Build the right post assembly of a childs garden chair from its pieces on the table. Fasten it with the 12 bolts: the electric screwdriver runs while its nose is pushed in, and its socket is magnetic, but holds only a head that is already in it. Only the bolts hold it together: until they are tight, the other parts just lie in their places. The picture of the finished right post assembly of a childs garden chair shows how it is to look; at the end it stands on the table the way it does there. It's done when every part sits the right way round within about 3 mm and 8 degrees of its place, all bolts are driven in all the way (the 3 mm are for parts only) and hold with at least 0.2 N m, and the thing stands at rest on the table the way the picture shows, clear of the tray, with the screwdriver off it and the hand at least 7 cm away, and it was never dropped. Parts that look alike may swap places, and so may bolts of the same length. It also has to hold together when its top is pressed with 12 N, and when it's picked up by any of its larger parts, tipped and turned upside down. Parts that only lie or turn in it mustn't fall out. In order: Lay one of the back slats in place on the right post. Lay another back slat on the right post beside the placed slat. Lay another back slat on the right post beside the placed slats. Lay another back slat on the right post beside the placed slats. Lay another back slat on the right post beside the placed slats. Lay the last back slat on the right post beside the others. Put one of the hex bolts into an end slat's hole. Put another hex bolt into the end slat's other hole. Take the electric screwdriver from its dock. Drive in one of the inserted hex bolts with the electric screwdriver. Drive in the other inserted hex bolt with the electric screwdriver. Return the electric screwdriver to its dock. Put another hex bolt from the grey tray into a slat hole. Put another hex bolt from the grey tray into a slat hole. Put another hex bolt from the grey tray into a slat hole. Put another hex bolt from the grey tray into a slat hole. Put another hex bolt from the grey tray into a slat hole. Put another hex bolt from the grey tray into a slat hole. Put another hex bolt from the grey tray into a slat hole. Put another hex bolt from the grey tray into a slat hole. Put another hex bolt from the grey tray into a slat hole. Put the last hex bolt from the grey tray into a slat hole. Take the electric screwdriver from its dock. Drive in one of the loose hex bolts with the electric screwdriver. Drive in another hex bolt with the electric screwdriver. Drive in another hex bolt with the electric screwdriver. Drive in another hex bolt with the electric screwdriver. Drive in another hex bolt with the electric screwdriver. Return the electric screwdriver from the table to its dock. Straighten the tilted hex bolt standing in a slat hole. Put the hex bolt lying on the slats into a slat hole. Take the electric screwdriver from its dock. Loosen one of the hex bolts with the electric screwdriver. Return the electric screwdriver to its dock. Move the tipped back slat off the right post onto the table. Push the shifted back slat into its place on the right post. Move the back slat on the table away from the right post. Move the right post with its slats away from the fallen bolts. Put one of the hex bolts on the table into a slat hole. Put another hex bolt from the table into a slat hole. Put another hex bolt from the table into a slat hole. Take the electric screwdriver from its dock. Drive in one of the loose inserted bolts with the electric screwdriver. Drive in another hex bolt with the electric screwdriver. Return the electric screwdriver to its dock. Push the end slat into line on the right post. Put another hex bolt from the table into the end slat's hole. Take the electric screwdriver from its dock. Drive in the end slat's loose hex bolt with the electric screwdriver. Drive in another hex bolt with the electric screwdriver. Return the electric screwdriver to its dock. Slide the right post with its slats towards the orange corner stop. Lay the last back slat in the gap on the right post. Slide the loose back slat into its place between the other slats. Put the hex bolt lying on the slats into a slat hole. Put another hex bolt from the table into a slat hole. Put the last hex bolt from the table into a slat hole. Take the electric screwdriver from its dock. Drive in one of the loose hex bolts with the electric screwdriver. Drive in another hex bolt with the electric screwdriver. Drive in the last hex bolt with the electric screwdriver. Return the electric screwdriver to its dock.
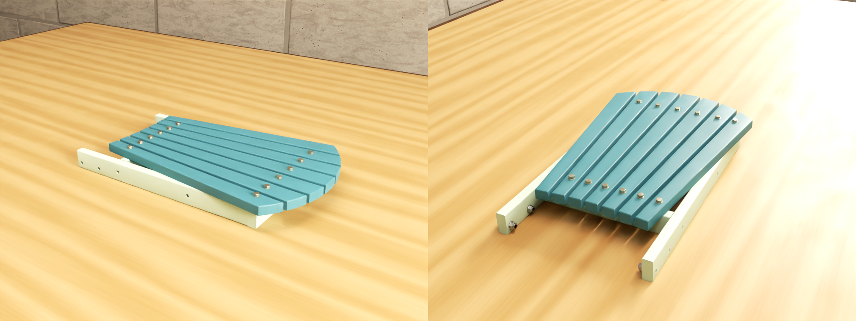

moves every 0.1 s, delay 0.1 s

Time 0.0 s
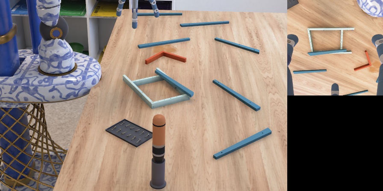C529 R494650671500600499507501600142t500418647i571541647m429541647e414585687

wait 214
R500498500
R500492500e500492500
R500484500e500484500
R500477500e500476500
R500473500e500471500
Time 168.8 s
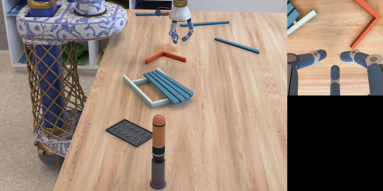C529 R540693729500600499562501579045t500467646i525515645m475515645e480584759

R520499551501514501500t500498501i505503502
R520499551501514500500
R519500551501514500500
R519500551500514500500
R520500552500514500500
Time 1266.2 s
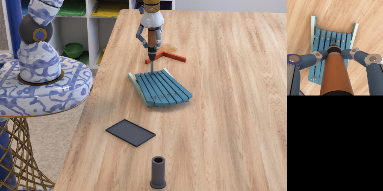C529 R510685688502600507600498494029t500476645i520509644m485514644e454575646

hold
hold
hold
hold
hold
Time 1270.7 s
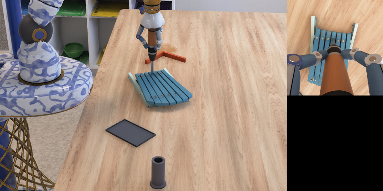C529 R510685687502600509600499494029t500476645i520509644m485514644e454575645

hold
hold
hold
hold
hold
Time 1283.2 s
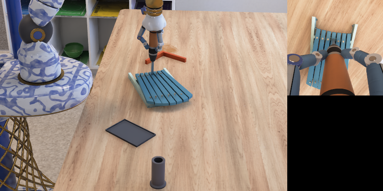C529 R511686685499599516600502495029t500476645i521509644m486514644e456575641

hold
hold
hold
hold
hold
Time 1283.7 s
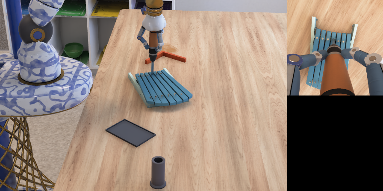C529 R511686685499599516600502495029t500476645i521509644m486514644e456575641

hold
R501514496502500501500
R501514496503500502500
R501515495503500502500
hold
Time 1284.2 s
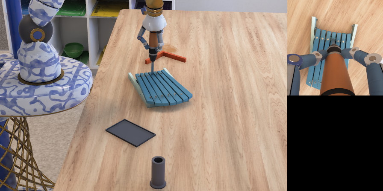C529 R511686684499599517600502495029t500476645i521509644m486514644e456575640

R500514496503500501500
hold
hold
hold
hold
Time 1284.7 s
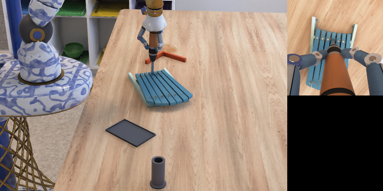C529 R511686684499598518600502495029t500476645i522508645m486514644e456575640

hold
hold
hold
hold
hold
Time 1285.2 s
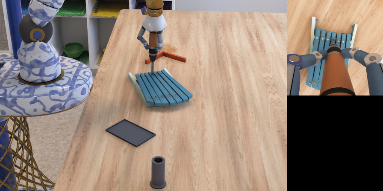C529 R511686684499598518600502495029t500475645i522508645m486514644e456575640

hold
R501514496
Ri475490486
hold
hold
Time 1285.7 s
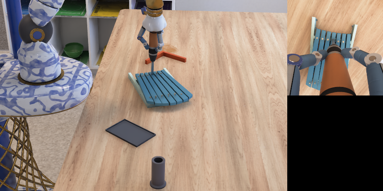C529 R511686684499598518600502495029t500475645i522508645m487514643e456575640

hold
hold
hold
hold
hold
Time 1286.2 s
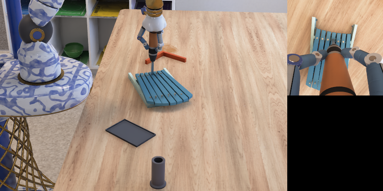C529 R511686684499598518600502495029t500475645i522508645m487514643e456575640

hold
hold
hold
hold
hold
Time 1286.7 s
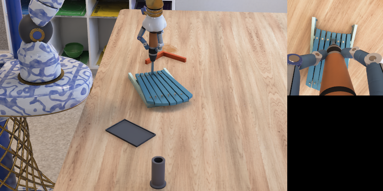C529 R511686684499598518600502495029t500475645i522508645m487514643e456575639

hold
hold
hold
hold
hold
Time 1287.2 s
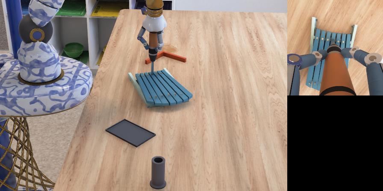C529 R511686684499598518600502495029t500475645i522508645m487514643e456575639

hold
hold
hold
hold
hold
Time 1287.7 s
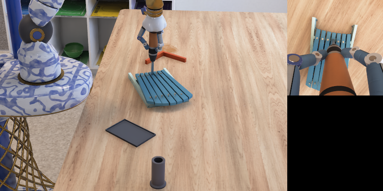C529 R511686684499598519600502495029t500475645i523508645m487514643e456575639

hold
hold
hold
hold
hold
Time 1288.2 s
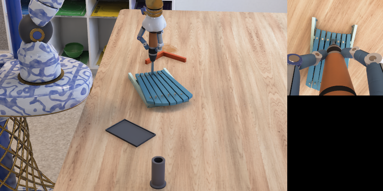C529 R510686684499598518600502495029t500475645i523508645m487514643e456575639

hold
hold
hold
hold
hold
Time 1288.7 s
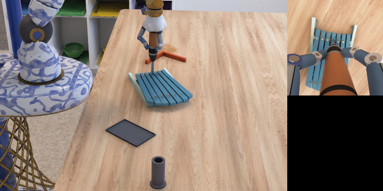C529 R511686684499598519600502495029t500475645i523508645m488514643e456575639

hold
hold
hold
R501514497
hold
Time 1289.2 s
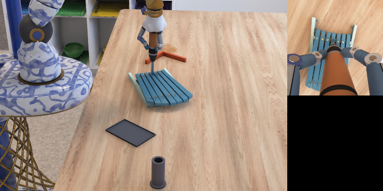C529 R511686684499598520600502495029t500475645i523508645m488514643e456575639

hold
hold
hold
R501514497
R501514496501500502500
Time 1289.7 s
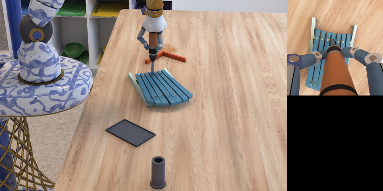C529 R511686684499598520600502495029t500475645i523508645m488514643e456575639

hold
R501514495502500502500
hold
R501514496
hold
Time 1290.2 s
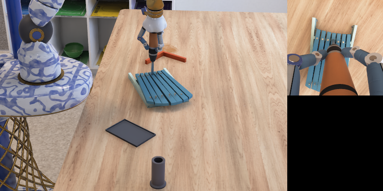C529 R511686684498598520600503495029t500475645i524508645m488514643e457575638

hold
hold
hold
hold
hold
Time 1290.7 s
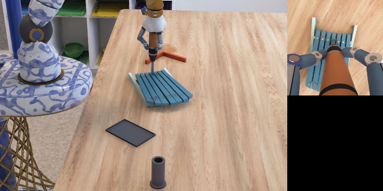C529 R511686684498598520600503495029t500475645i524508645m488514643e457575638

hold
hold
hold
hold
hold
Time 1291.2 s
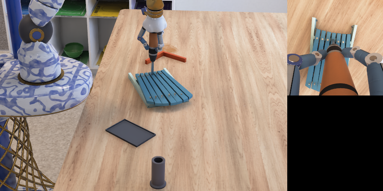C529 R511686684498598520600503495029t500475645i524509645m489513642e457575638

hold
hold
R501514496
R501514495502500502500
hold
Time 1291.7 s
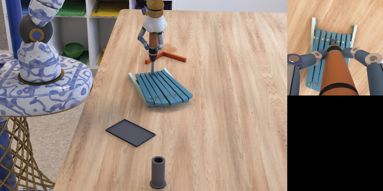C529 R511686684498598520600503495029t500475645i523509645m489513642e457575638

R501515495502500501500
R501514495502500501500
hold
hold
hold
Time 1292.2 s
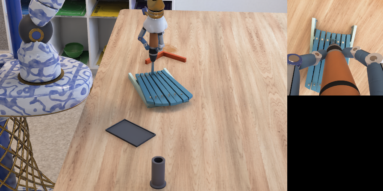C529 R511686683497598522600504495029t500475645i524509645m490513642e457575637

R501514497
hold
hold
hold
hold
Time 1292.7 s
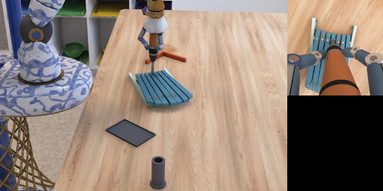C529 R511686683498597522600504495029t500475645i524509645m491513642e457575637

Rm512485490
hold
hold
hold
R501514496
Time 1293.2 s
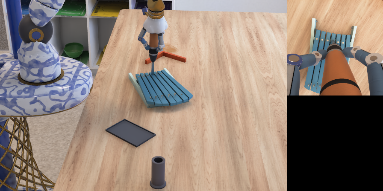C529 R511686683497597523600504495029t500475645i524510645m491513642e457575637

R500514496501500502500
R500514495
R500514495501501501500
hold
R501514496501500502500
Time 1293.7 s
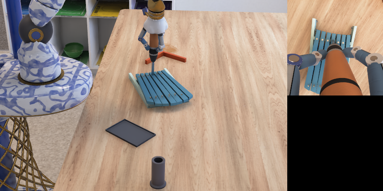C529 R511686683498597524600504495029t500475645i524510646m492513641e457575636

hold
hold
hold
hold
hold
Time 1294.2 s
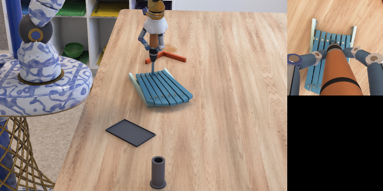C529 R511686682497597524600504495029t500475645i524510646m492513641e458575636

hold
hold
hold
hold
hold
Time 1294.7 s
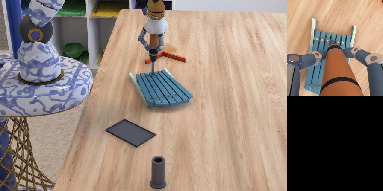C529 R511686682497597525600504495029t500475645i524511646m492513641e458575636

hold
hold
hold
hold
hold
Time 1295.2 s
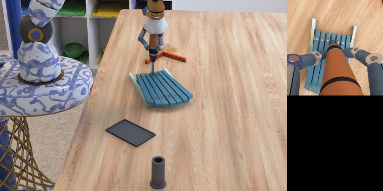C529 R511686682497597524600504495029t500475645i524511646m492513641e458575636

R501514497
hold
hold
hold
hold
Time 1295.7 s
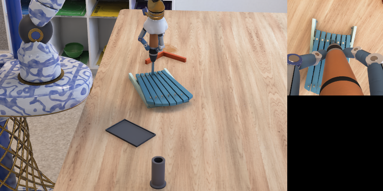C529 R511686682497597525600504495029t500475645i524511646m492513641e458575636

hold
hold
hold
hold
hold
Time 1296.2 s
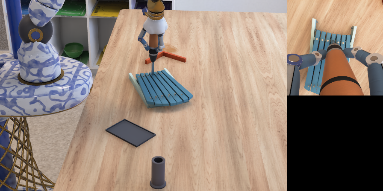C529 R511686682497597525600504495029t500475645i524511646m492513641e458575636

hold
hold
hold
hold
hold
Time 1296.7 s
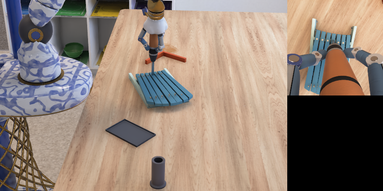C529 R511686683497597524600504495028t500475645i525512646m493511640e458575636

Ri472486484
hold
hold
hold
hold
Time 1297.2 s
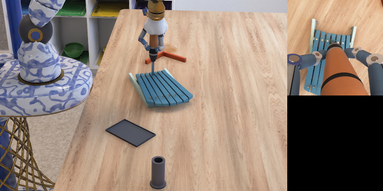C529 R511686682497597526600504495027t500475645i524513646m493511640e458575635

Rm510488492
hold
hold
hold
hold
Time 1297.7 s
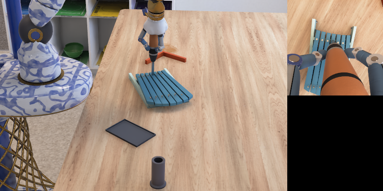C529 R511686682497597526600504495027t500475645i524513646m493510640e458575635

hold
hold
hold
hold
hold
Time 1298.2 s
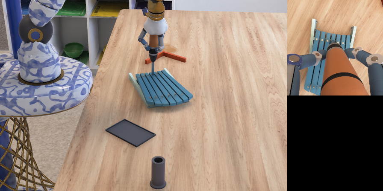C529 R511686682497597526600504495027t500475645i524513646m493510640e458575635

hold
hold
hold
hold
hold
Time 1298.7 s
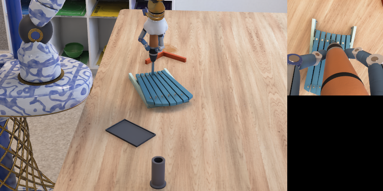C529 R511686682497597526600504495027t500475645i524513646m492510640e458575635

hold
hold
hold
R500513500498500501500
R500512500497500501500
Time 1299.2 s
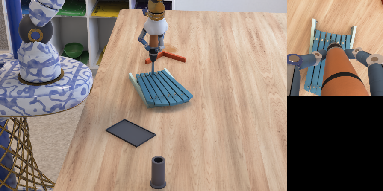C529 R511686682497597526600504495027t500475645i523514646m492509640e458575635

R500512501
R500512501497500501500
R499512501496500501500
R499512502
hold
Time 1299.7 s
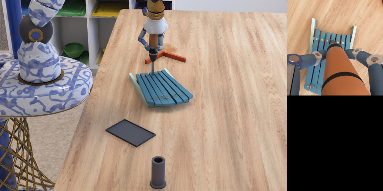C529 R511686682498597524600503495026t500475645i523515646m492509640e457575636

hold
hold
hold
hold
hold
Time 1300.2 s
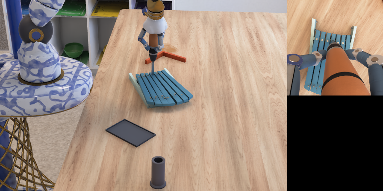C529 R511686683498597524600503495026t500476645i523515646m492509640e457575637

hold
hold
hold
hold
hold
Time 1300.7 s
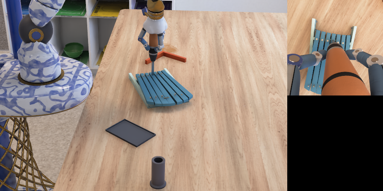C529 R511686683498597523600504495026t500476645i522516645m493509640e457575637

hold
R500511500
R500508500
R500506500
R500504500
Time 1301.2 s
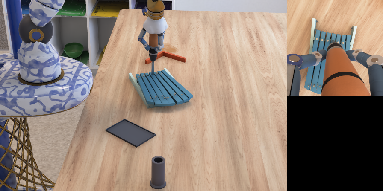C529 R511686683498597523600504495026t500476645i521516645m493509640e457575637

R500502500
R500500500
R500499500i477482485
R500499500
hold
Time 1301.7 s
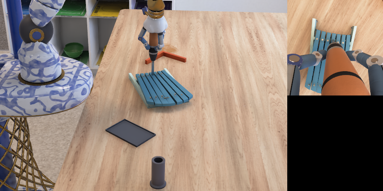C529 R511685683497597523600504495025t500476645i520516645m492509640e457575637

hold
hold
Ri478481486
hold
hold
